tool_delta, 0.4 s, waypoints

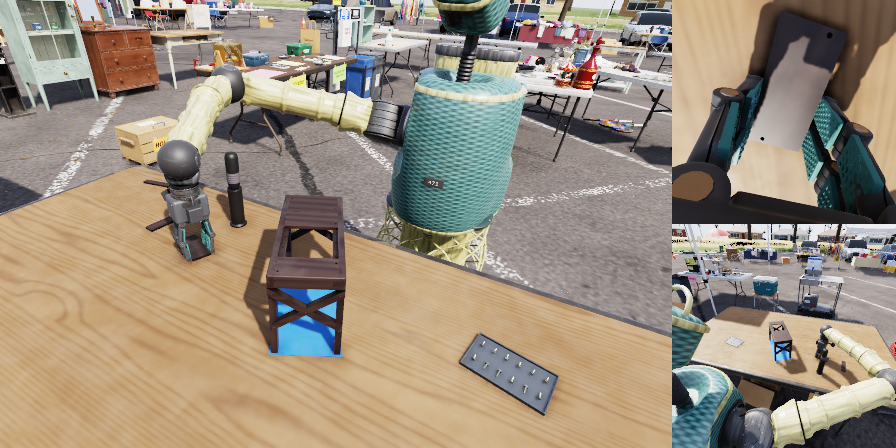R -326 545 746, 0 100 0, 77 0 64, 47. Base. Camera 564, 3 53 85, 100 -5 0

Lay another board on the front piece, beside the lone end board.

R414505396503501555490
